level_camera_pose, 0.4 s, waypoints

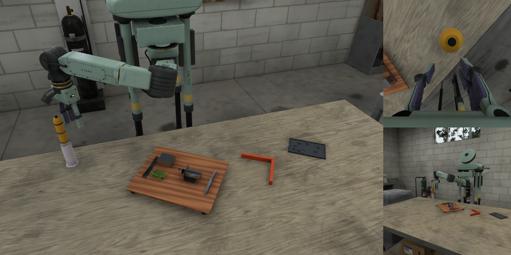R -453 596 887, 1 100 0, -80 1 60, 56. Base. Camera 779, -1 58 81, 100 1 0
R387649472501600500420501560056 B500500500

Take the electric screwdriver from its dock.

R386649472500600500421500561056
